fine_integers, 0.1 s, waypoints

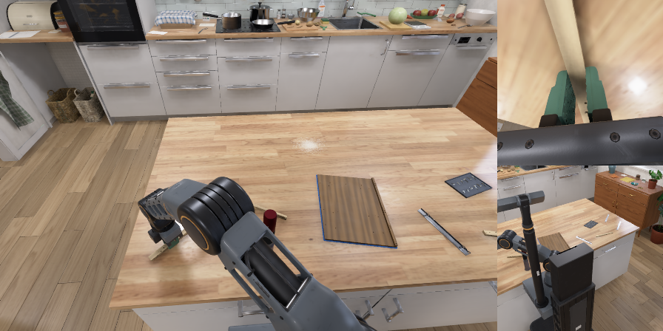R 454 387 22, 0 0 -100, -73 -69 0, 16. Base. Camera 23 161 743, 73 -5 -68, -7 -100 0
45381,38698,2235,-28813,12447,30,1585,0,0,0

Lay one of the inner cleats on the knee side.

45313,37700,4235,-28842,12612,81,904,-6,0,4
